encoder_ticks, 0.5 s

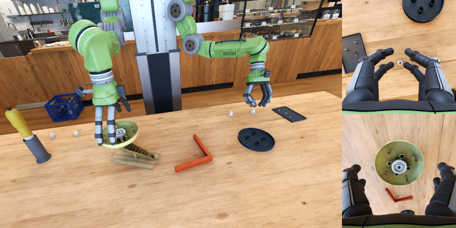R joints -1 -12 73 39 137 124 -32, 520 -189 140, 0 0 -100, -99 17 0, 126, tips 18 -88 138, 18 88 138, -18 88 138, -18 -88 138. L joints 51 -30 43 82 54 -98 58, 383 407 57, 46 -8 -89, -17 -98 0, 23, tips 18 20 147, 18 -19 147, -18 -19 147, -18 19 146. Torso joints 764. Base. Camera 971 -53 437, -84 8 -53, 14 99 -7
2036,1913,2878,2488,3606,3457,1683,126,18,-88,138,18,88,138,-18,88,138,-18,-88,138,2627,1709,2539,2979,2665,936,2710,23,18,20,147,18,-19,147,-18,-19,147,-18,19,146,764,0,0,2048

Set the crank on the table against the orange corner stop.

2039,1922,2822,2498,3640,3400,1714,126,18,-88,139,18,88,138,-18,88,138,-18,-88,138,2627,1709,2538,2979,2665,937,2710,23,18,19,147,18,-20,147,-18,-19,146,-18,20,146,764,0,0,2048
